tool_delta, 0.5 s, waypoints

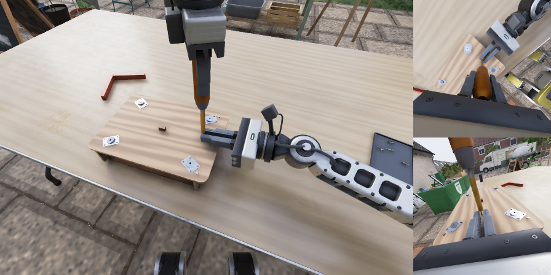R 1 349 279, -94 12 31, 31 0 95, 9. L -9 200 282, 1 100 0, 18 0 -98, 30. Base. Head 0 52. Camera 435, 0 79 62, 100 0 0

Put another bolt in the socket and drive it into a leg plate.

R517499494500500500503 L500500499500500500470 B500500500 E499500
